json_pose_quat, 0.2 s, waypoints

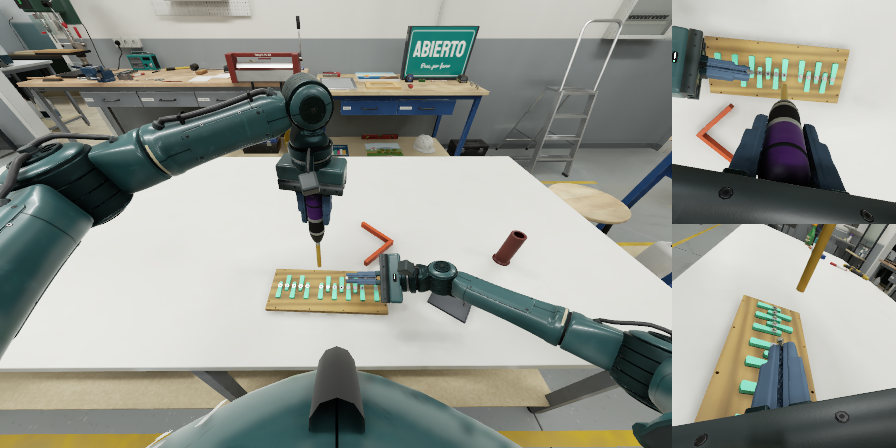R 454 -38 74, 16 96 -24, 83 0 56, 2. L 464 41 267, 2 0 -100, 18 98 0, 32. Base. Head 0 42. Camera 113 0 563, 74 0 -67, 0 -100 0
{"right": {"position": [0.454, -0.038, 0.074], "rotation": [0.240, -0.418, -0.666, -0.569], "gripper": 0.002}, "left": {"position": [0.464, 0.041, 0.267], "rotation": [0.012, 0.089, 0.996, 0.001], "gripper": 0.032}, "base": [0.000, 0.000, 0.000], "head": [0.003, 0.733]}

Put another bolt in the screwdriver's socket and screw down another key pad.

{"right": {"position": [0.456, -0.017, 0.079], "rotation": [0.347, -0.488, -0.565, -0.567], "gripper": 0.000}, "left": {"rotation": [0.011, 0.089, 0.996, 0.001], "gripper": 0.000}}
